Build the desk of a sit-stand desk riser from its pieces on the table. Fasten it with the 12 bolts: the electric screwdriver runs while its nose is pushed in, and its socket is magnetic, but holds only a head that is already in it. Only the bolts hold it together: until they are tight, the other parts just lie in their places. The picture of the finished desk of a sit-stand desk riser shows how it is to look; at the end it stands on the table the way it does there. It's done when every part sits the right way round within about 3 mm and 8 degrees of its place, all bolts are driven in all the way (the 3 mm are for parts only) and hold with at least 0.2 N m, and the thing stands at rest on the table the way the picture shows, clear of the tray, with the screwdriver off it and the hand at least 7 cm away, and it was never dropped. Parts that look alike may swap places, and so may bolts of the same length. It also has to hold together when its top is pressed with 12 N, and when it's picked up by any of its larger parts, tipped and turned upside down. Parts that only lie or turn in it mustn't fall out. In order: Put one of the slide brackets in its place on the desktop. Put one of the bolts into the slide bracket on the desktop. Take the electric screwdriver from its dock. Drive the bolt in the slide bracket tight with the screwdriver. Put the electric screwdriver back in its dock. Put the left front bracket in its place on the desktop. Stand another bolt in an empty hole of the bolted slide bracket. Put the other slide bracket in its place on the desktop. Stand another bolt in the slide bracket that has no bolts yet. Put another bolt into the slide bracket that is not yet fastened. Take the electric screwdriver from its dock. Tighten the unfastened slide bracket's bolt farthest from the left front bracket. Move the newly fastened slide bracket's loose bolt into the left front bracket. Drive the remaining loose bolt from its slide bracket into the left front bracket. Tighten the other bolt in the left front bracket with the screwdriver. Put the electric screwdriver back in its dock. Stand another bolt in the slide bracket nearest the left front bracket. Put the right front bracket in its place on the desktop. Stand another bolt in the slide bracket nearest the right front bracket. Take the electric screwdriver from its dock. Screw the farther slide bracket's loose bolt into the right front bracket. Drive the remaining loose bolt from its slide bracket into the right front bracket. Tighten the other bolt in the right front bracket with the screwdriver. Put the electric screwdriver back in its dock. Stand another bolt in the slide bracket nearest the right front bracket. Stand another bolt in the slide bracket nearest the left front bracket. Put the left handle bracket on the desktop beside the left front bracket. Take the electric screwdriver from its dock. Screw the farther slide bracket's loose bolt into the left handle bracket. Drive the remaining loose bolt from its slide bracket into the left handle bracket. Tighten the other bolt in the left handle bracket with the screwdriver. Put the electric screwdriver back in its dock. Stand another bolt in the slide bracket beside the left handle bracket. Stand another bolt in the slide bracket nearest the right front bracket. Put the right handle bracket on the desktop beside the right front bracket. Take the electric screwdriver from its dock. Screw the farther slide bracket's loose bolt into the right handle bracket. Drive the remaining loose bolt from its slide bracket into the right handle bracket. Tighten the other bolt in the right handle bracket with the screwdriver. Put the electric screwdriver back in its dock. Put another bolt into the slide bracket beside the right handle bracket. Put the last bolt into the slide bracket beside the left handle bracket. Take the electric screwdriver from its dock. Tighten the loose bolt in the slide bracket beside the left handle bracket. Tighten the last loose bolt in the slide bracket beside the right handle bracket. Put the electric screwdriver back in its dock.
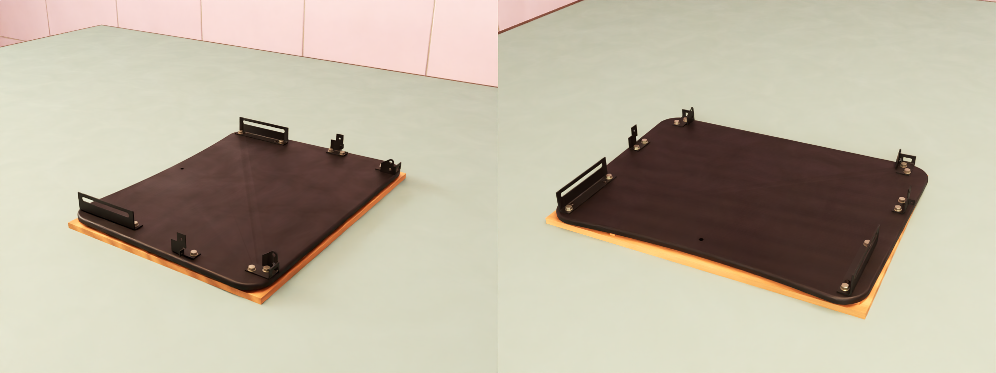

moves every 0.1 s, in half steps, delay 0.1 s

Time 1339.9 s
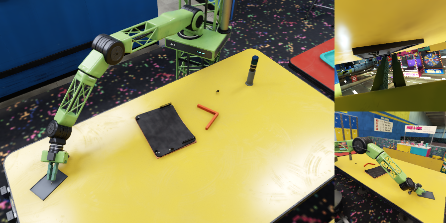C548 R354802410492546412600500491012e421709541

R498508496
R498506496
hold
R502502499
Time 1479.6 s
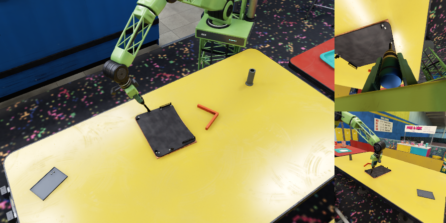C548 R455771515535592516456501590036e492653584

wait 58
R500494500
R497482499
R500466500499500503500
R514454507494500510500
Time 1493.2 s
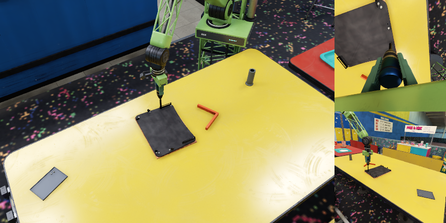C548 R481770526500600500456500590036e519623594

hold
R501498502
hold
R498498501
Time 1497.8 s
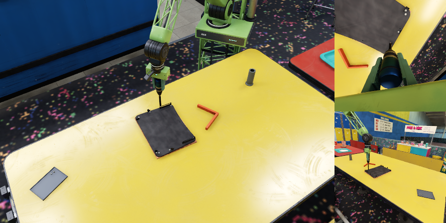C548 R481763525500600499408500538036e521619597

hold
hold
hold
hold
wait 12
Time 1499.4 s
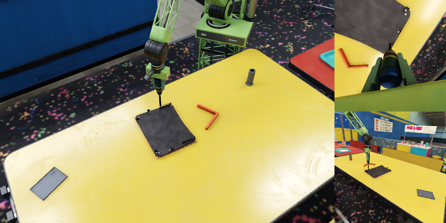C548 R481763525500600499408500538036e521619597

hold
hold
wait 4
R497494499500502500500
R490488498500508500500
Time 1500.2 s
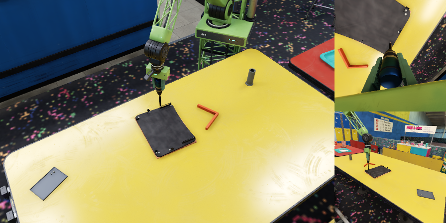C548 R481763525500600499408500538036e521619597

R482480495498516501500
R477476493496526502500
R472476491496532502500
R466480490498534501500
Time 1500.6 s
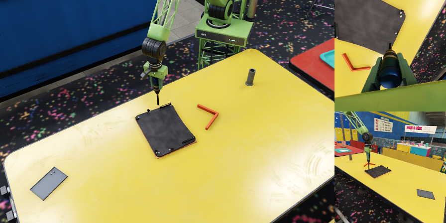C548 R477759524500600498413500549036e520618599

R464486490498536501500
R466492490498538501500
R467500491499538498500
R466510490501536497500
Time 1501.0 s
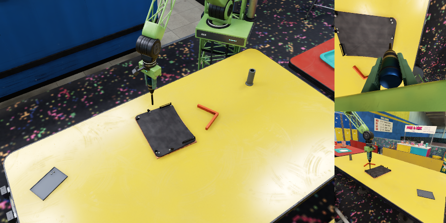C548 R470756522498600497429501571036e517619599

R468514489502534499500
R473514491502530499500
R480516494502522499500
R485522496502514499500
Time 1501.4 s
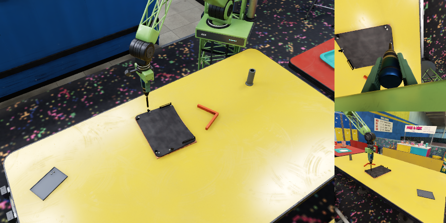C548 R463759520499600499449501586036e512624596

R492516497500508500500
R497506499
hold
hold
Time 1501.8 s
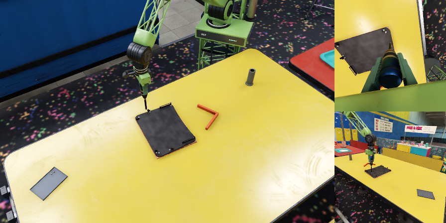C548 R461763519500600499456501590036e510627595

hold
hold
hold
hold
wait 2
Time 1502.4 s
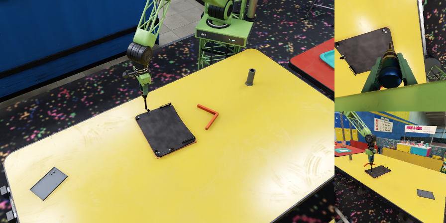C548 R461763519500600499456500590036e510627595

hold
hold
hold
hold
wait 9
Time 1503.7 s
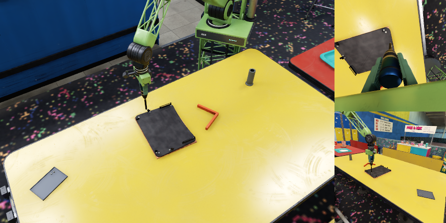C548 R461763519500600499456500590036e510627595

hold
hold
hold
hold
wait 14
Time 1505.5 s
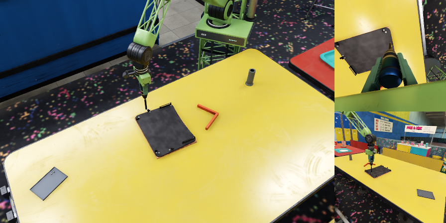C548 R461763519500600499456500590036e510627595

hold
hold
hold
hold
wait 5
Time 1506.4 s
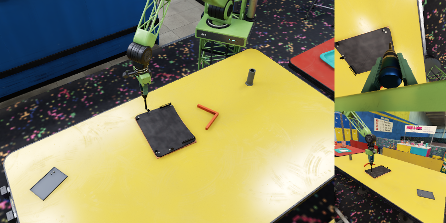C548 R461763519500600499456500590036e510627595

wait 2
R504504503
R504508505
R504510503
R503512501
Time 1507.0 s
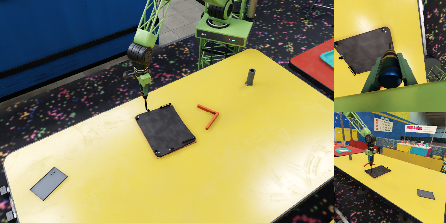C548 R462764520500600499456500590036e510627594

R503514501
R500514500
R500512500
R502512499
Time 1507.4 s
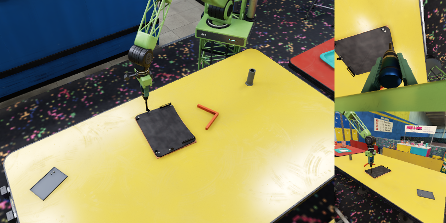C548 R462767520500600499456500590036e510629593

R503506501
R502500504
R499498503
hold
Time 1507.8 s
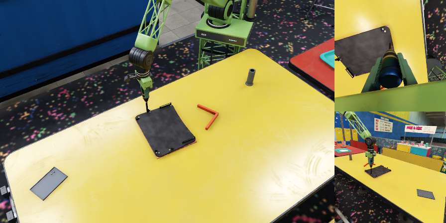C548 R463769520500600499456500590036e509629593

R498500501
R498500501
R499500498
R500498496
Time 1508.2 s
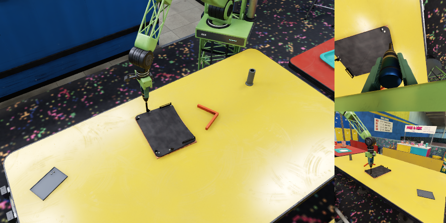C548 R462769520500600499456500590036e509630593

hold
R502498499
hold
R503498501
hold
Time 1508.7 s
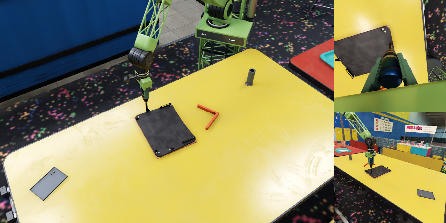C548 R462769519500600499456500590036e509630592

R499498503
hold
hold
R498498501
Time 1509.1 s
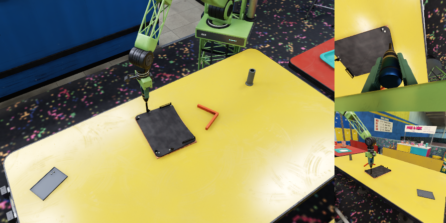C548 R462770520500600499456500590036e509630593

R497498499
R499498498
R501498497
R502498499
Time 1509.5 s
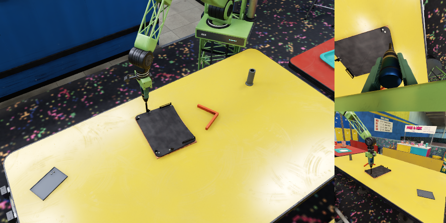C548 R462770520500600499456500590036e509630592

R502498499
R503500501
hold
R501500502
R499500503
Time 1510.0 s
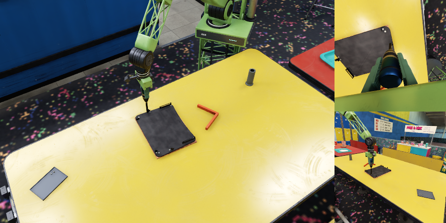C548 R463770520499600499456501590036e509630592

hold
R497498499
R499500498
hold
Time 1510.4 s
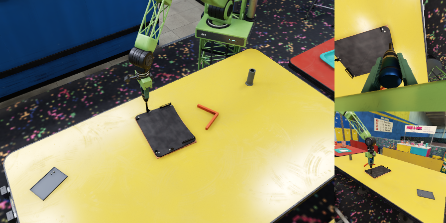C548 R462770520500600499456500590036e509630592

hold
hold
hold
hold
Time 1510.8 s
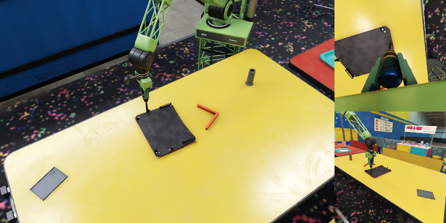C548 R462770520500600499456500590036e509630592

hold
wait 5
R500500500
R499502498
hold
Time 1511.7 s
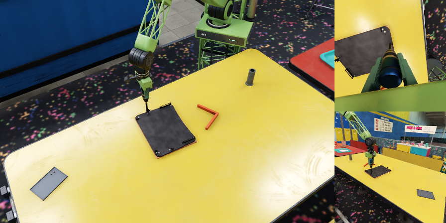C548 R462770520500600499456500590036e509630592

R502498499
hold
R503500501
R501500502
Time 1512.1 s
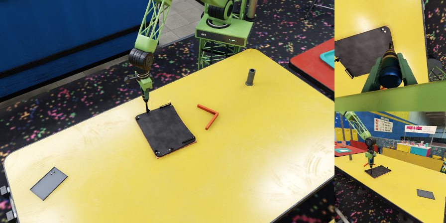C548 R462771520500600499456500590036e509630592

hold
R498500501
hold
hold
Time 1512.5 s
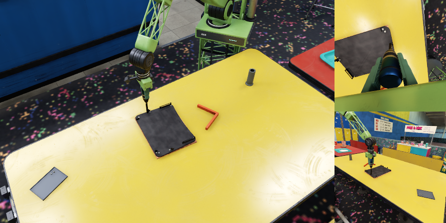C548 R462771520499600499456501590036e509630592

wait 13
R500502500
hold
R499504503
R499508503
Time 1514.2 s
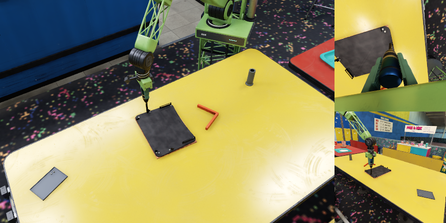C548 R462771520500600499456501590036e509630592

R500508500
R500508500
hold
R500506500
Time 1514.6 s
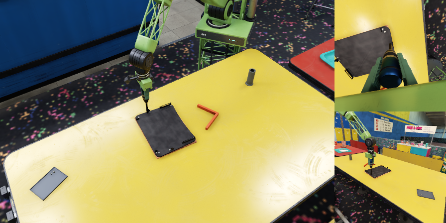C548 R462771520500600499456501590036e509631592

hold
R500508500
hold
hold
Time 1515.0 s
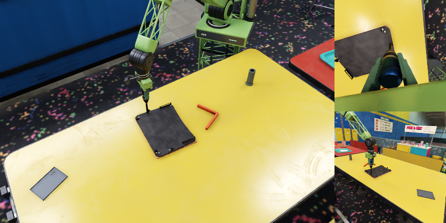C548 R462772520500600499456501590036e509631592

hold
hold
hold
hold
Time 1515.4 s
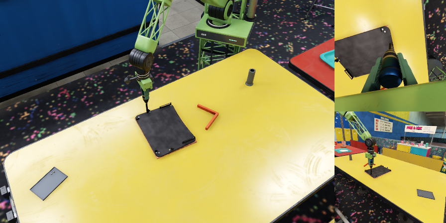C548 R462772520500600499456501590036e509631592

hold
hold
hold
R500508500
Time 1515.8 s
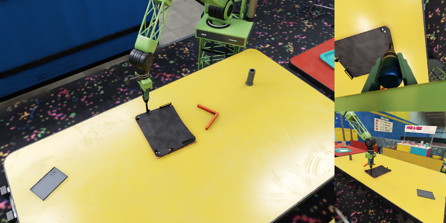C548 R462772520500600499456501590036e509631592

hold
hold
hold
hold
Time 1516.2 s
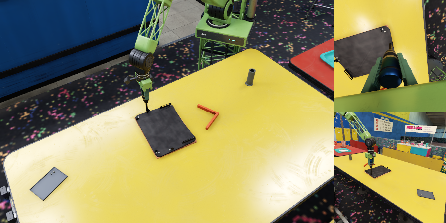C548 R462772520500600499456501590036e509631592

hold
hold
hold
hold
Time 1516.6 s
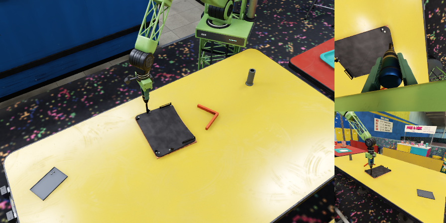C548 R462772520500600499456501590036e509631592

R500508500
hold
hold
hold
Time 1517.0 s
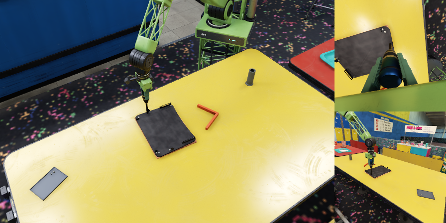C548 R462772520500600499456501590036e509631591

hold
hold
hold
hold
